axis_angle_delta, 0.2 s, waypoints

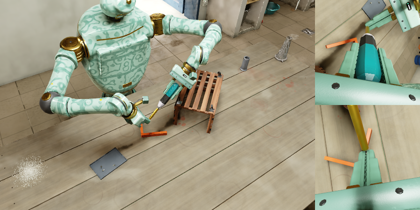R 541 -90 167, 0 59 -81, 100 -1 0, 1. L 543 28 274, -1 -69 -72, -71 -51 49, 29. Base. Camera 1195 -448 1038, -59 37 -72, 53 85 1

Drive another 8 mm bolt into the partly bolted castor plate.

right position: 0.0 0.2 0.3; rotation: 0.93 -0.27 0.25 0.6; gripper: 0.0
left position: 0.0 -0.2 -0.3; rotation: -0.96 -0.13 -0.24 0.2; gripper: 0.0
base: 0.0 0.0 0.0
